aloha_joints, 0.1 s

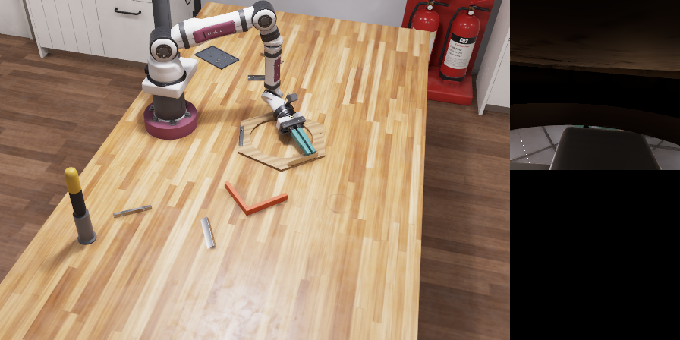R joints -22 70 109 -137 90 -28, 465 -51 29, 66 -72 -24, 74 67 1, 6. Camera 603 -1361 1107, -17 73 -66, 97 25 2
[-0.380, 1.215, 1.898, -2.383, 1.576, -0.480, 0.07]

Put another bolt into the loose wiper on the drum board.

[-0.381, 1.218, 1.896, -2.382, 1.575, -0.480, 0.00]
